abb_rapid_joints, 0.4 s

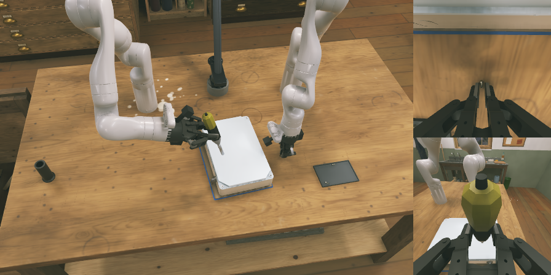R joints -16 36 -10 105 -64 79 -39, 473 -110 282, -8 94 -34, 100 9 2, 32. L joints 19 37 -3 119 8 24 54, 412 198 26, 0 3 -100, -99 -11 0, 10. Camera 1148 -214 1131, -61 8 -79, 14 99 0
T_ROB_R: MoveAbsJ [-15.7,35.8,-9.6,105.2,-64.1,78.6,-39.3], vmax, fine, tool0;
T_ROB_R: g_MoveTo 32.3;
T_ROB_L: MoveAbsJ [19.3,37.1,-3.2,119.3,8.3,24.5,54.5], vmax, fine, tool0;
T_ROB_L: g_MoveTo 10.0;

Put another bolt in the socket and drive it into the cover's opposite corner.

T_ROB_R: MoveAbsJ [-15.8,35.7,-9.6,105.2,-64.1,78.7,-39.4], vmax, fine, tool0;
T_ROB_R: g_MoveTo 0.1;
T_ROB_L: MoveAbsJ [19.7,37.3,-2.9,119.3,8.5,24.5,54.2], vmax, fine, tool0;
T_ROB_L: g_MoveTo 0.0;
